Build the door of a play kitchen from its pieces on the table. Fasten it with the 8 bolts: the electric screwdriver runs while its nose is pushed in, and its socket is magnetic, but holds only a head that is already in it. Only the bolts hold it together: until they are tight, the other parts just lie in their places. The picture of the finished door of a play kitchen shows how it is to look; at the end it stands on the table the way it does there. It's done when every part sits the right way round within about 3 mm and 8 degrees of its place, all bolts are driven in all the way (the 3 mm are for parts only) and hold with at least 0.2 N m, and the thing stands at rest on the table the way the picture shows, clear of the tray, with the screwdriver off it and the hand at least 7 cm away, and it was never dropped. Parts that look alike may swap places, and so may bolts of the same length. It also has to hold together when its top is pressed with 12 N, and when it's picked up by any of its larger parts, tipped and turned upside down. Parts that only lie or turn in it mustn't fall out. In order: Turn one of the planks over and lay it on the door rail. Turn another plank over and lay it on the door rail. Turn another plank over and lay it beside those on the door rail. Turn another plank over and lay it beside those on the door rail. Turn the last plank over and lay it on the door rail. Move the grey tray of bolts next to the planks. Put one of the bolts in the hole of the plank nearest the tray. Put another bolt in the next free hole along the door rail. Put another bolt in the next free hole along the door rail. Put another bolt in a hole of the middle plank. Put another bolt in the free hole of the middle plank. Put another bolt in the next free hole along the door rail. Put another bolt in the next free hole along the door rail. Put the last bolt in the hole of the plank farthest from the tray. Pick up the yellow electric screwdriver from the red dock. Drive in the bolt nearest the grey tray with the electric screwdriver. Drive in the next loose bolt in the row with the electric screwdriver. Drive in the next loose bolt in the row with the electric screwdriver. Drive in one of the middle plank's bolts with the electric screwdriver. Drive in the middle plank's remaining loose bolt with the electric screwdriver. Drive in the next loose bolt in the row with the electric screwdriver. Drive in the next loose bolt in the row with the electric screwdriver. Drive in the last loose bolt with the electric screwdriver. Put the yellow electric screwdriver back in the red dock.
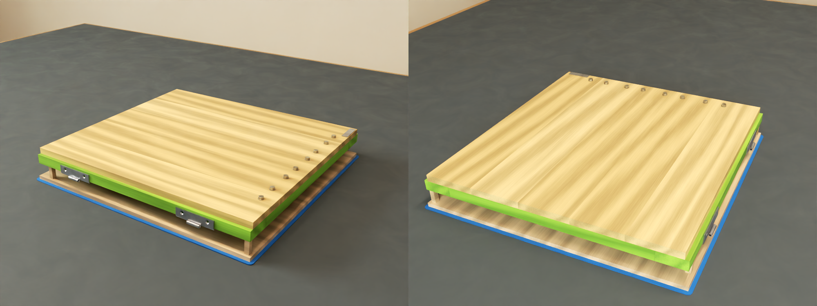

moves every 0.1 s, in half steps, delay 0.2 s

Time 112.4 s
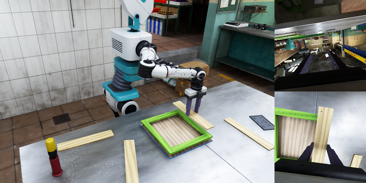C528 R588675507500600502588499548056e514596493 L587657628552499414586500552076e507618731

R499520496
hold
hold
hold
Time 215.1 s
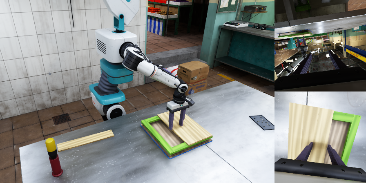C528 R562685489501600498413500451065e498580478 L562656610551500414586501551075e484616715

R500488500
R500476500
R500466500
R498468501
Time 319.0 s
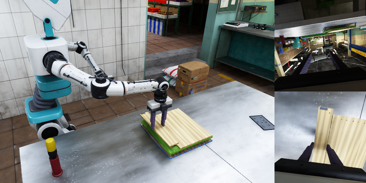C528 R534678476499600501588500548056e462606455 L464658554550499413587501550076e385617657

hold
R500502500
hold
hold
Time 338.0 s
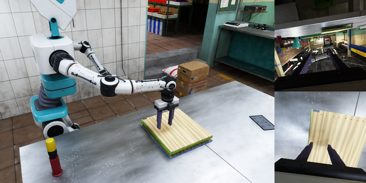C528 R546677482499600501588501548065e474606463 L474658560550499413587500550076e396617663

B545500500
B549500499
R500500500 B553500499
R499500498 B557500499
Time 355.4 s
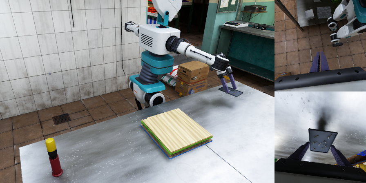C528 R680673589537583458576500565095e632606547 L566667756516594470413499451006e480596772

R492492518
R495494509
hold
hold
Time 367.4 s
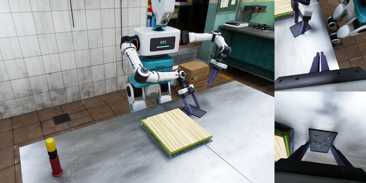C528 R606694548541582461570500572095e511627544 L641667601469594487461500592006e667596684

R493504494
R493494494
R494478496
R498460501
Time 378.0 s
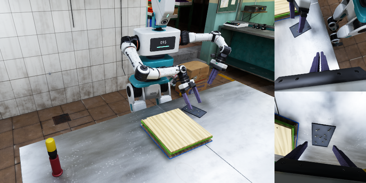C528 R606684548540583461570500572111e511622542 L642667601469594487461500592006e667596684

R464466486515518494460 L480516454501506487500
R444462479525528488460 L469522437502510482500
R428468475533536485500 L462526427503512480500
R418476472537542485460 L461526423505510479500
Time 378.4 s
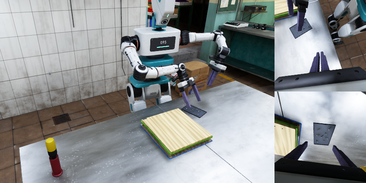C528 R602679547540584463574494567111e507621540 L639669596474596489463501593006e670593676

R414482472538546487460 L464526424505510479500e491466364
R411484471541548488460 L465526423502512478500
R410484469539548489460 L467524421502512478500
R412484468539548491460 L464522420505512479500
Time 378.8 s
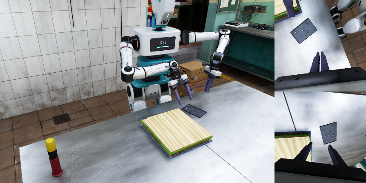C528 R585673541540588473588471537071e486623537 L631675579488599494472502596006e671585647

R412486468540548493473 L463524422505512481500
R410484467539548495500e411480520 L462524425505512481500
R408484469538548498500 L465522428505512481500
R409484471538548498500 L471520432504510483500
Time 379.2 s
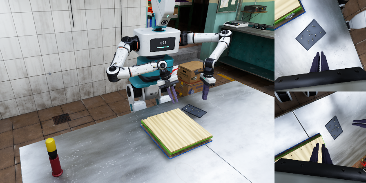C528 R563669533540591488590459486012e460621540 L622681560506600499483502598006e657583612

R408486469539550500500 L480520454502508488500
R410484467537550502500 L488514475502504493500
R410482469538550504500 L496506491
R412482468537548507500
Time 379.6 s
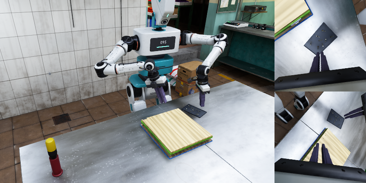C528 R542666526539592499576468443012e444616547 L616685548517599502490500599006e646586599

R415482469535546508500 L502500499
R423484473532542509500
R445490481522530506500
R470494488512518504500
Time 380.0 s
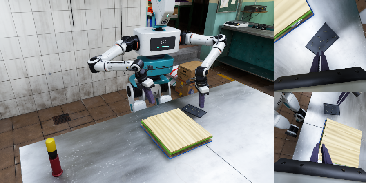C528 R523661519537592511550491414012e435612551 L616686547518598502490500599006e646586599

R486498497506508504500
hold
hold
hold
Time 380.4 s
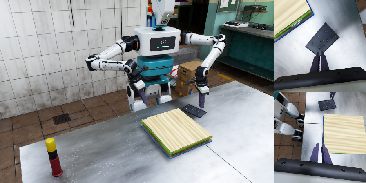C528 R517660517536592515540500408012e434611552 L616686547518598502490500599006e646586599

hold
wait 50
L500504500
L501514497500502500500
L501526497499502498500
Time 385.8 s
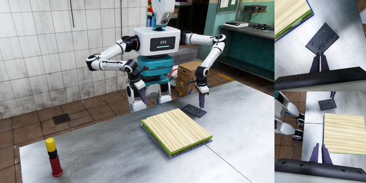C528 R517660517535592515540500408012e434611552 L616686547518598502490500599006e646586599

L501536497
L501536497
L499528498500502500500
L500518500
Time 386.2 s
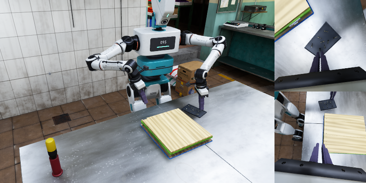C528 R517660517535592515540500408012e434611552 L616692547518598502490500600006e644590597

L499510498
hold
hold
L500504500
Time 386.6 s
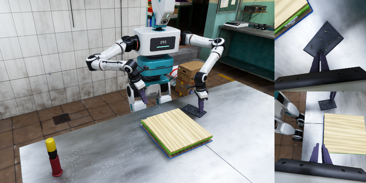C528 R517660517535592515540500408012e434611552 L616695547519598502491500600006e644592597

hold
hold
hold
L500504500498500501497
hold
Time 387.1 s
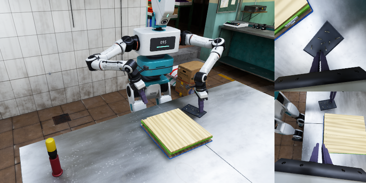C528 R517660517535592515540500408012e434611552 L616695546519598502491500600006e644592597

R502500499 L500502500
R508496499 L500502500500500500506
R520492503 L500502500502500499497
R544494508
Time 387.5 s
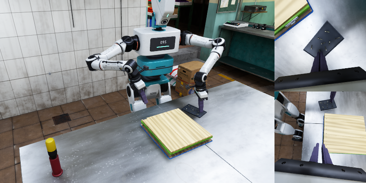C528 R518660517535592515540500408012e435611551 L616695546518598501491501600001e644592597

R567500512e540508471
R583508514 L501502502500500500506
R589512514
R590514516
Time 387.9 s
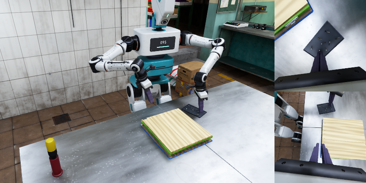C528 R531660520535592515540500408012e444613545 L616695546519598501491500600001e644592597

R589514519
R588518517
R589518514 L500500500
R588516517 L500488500
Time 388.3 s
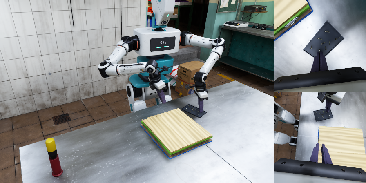C528 R551663523535592516540500408012e459618539 L616695546519598501491500600002e644592597

R580514518 L496474500499498503500
R560516515 L485460495494496511500
R540518510 L470460490492496523500
R519516503 L454472482486494536500
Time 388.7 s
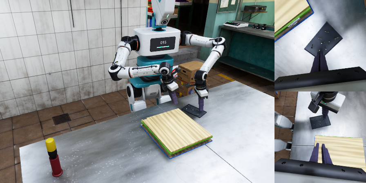C528 R568667527535592516540500408012e474620537 L615690546515599500490502599002e646589599

R506512500 L440486474482490548500e539516538
Re496496500 L433494473480490553500
R500502500 L430494470481490555500
L430492470482490557500
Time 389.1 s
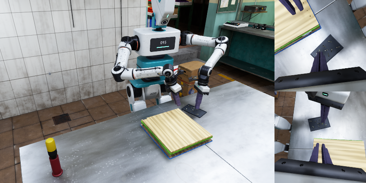C528 R570670527535592515540500408012e476622537 L604686542488599490483508598002e652590604

L431490471484490558500
L431488473484490558500
L434486474484490558500
L436484474487492559500
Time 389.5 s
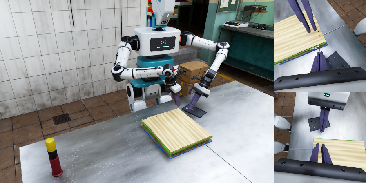C528 R570670527535592515540500408012e476621537 L587683535446580474470511595002e659606614

L437484476489494558500
L439484477490496556500
L449486479489496549500
L464490486492496535500
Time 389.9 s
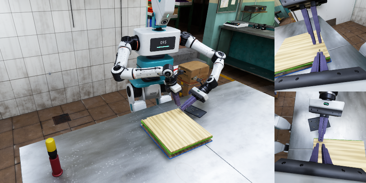C528 R570670527535592515540500408012e476621537 L573680530419548466463504593002e655627619

L480494493495496519500
L490496497497498510500
hold
hold
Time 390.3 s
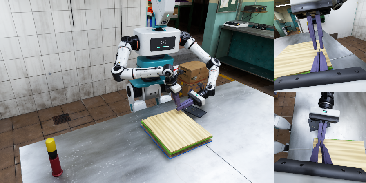C528 R570670527535592515540500408012e476621537 L568678528413531462460500592002e650636621

hold
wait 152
R500502500
R498508501
R498514501
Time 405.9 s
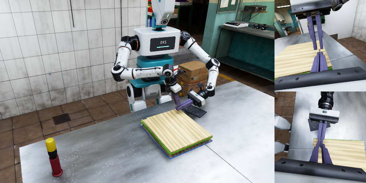C528 R570670527535592515540500408012e476621537 L568678528413531462460500592002e650636621

R498514501
R500510500
hold
hold
